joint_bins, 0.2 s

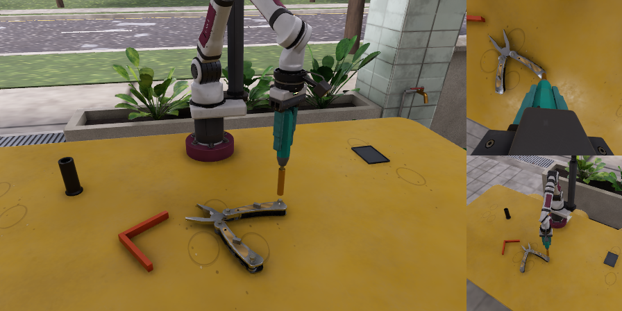R joints -21 24 95 -21 74 148, 374 140 201, -3 -1 -100, -52 85 1, 30. Camera 1041 -95 548, -87 15 -48, 17 99 0

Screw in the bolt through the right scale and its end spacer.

128 130 129 129 125 129 0
